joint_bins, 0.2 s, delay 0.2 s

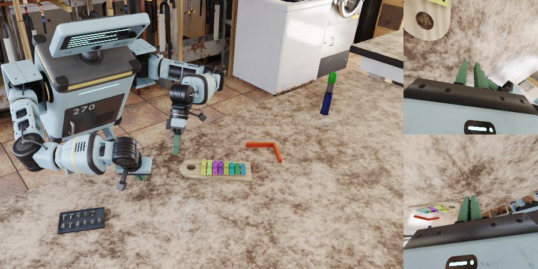R joints 109 19 -70 70 -77 93 94, 560 -43 100, -30 42 -86, -70 -71 -10, 4. L joints 117 40 -77 109 81 -76 117, 549 108 144, 28 -33 -90, 69 -59 43, 16. Torso joints 323. Base. Camera 1482 -535 915, -66 54 -53, 62 78 3

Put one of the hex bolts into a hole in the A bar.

130 112 131 102 136 132 128 0 125 122 129 131 118 134 138 37 128 128 128 128
